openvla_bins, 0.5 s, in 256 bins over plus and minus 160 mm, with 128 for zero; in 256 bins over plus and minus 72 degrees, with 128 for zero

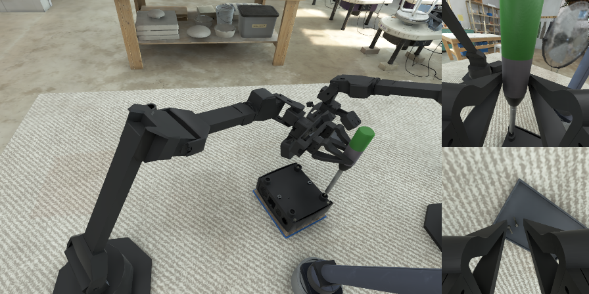R 326 -58 880, -9 64 77, 74 -47 48, 22. L 278 21 531, 72 61 -33, -68 51 -53, 32. Camera 625, 5 -68 -73

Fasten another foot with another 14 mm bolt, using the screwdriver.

128 128 128 128 128 128 85 127 132 132 128 128 128 105
